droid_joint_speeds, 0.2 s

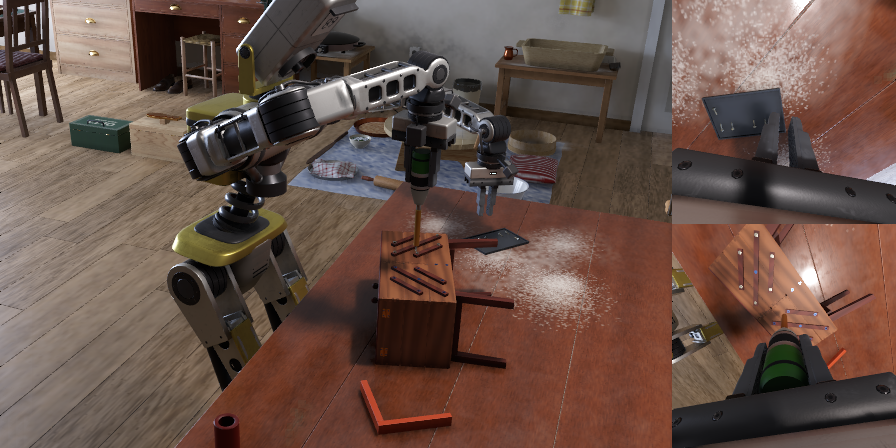R joints 119 21 -95 87 -62 96 -23, 428 -47 347, 0 3 -100, 100 0 0, 37. L joints 80 72 -86 100 -94 85 -22, 420 384 121, -1 0 -100, -76 -65 1, 12. Torso joints 380. Base. Camera 987 -1352 885, -45 79 -41, 86 50 2

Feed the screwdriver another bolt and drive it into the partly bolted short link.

[-0.09, -0.01, -0.08, -0.07, -0.09, 0.01, -0.10, 1.00, -0.15, -0.12, -0.13, -0.89, 0.03, -0.29, -0.24, 0.89, 0.017, 0.000, 0.000, 0.00]
